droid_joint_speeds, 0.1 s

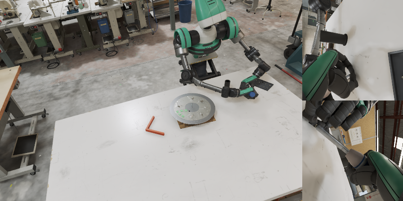R joints 59 7 -37 62 101 -41 -110, 690 93 46, 62 53 -58, -19 82 54, 0, tips 36 65 103, 20 36 70, 6 35 71, -9 30 67, -21 29 65. L joints 44 33 -26 97 80 -79 -98, 554 106 0, 47 -25 -85, 46 89 0, 0, tips 18 -40 106, 19 -52 107, 7 -45 63, -10 -43 56, -22 -42 51. Torso joints 150. Base. Camera 1562 -770 1064, -75 12 -66, 26 96 -13

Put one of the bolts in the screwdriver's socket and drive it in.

[-0.03, -0.02, 0.00, 0.00, 0.00, 0.02, -0.03, 1.00, 0.000, 0.000, 0.000, 0.000, 0.000, 0.000, 0.000, 0.000, 0.000, 0.000, 0.000, 0.000, 0.000, 0.000, 0.000, 0.00, 0.00, 0.00, 0.00, 0.00, 0.00, 0.00, 1.00, 0.000, 0.000, 0.000, 0.000, 0.000, 0.000, 0.000, 0.000, 0.000, 0.000, 0.000, 0.000, 0.000, 0.000, 0.000, 0.000, 0.000, 0.000, 0.00]
